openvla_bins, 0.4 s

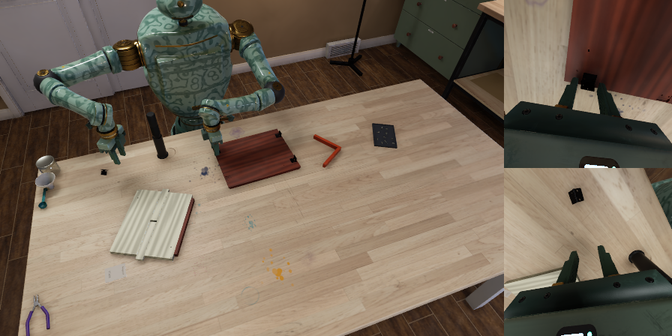R -508 -42 1290, 1 67 75, 20 -73 65, 36. L -156 -80 1420, 1 66 75, 35 70 -62, 36. Base. Camera 1030, -1 -67 -74

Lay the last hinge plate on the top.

128 128 128 128 128 128 84 128 119 119 128 128 128 84 128 128 128
